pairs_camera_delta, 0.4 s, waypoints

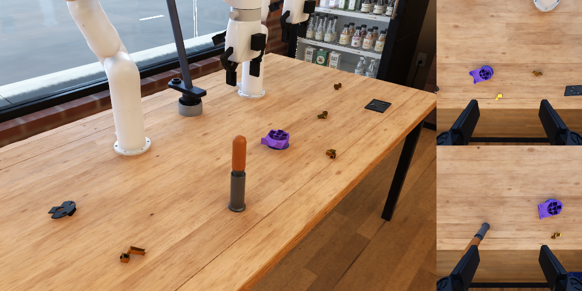R 68 -188 965, 0 86 51, 69 -37 62, 89. L 258 -371 1212, -1 86 51, 69 -37 63, 89. Camera 645, 0 -86 -51

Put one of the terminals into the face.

R: position x=+6 y=-2 z=+8 rotation rx=+0.0 ry=+2.2 rz=+0.2 grip=-40 | L: position x=+5 y=+6 z=+6 rotation rx=+0.0 ry=-1.3 rz=-0.8 grip=-40
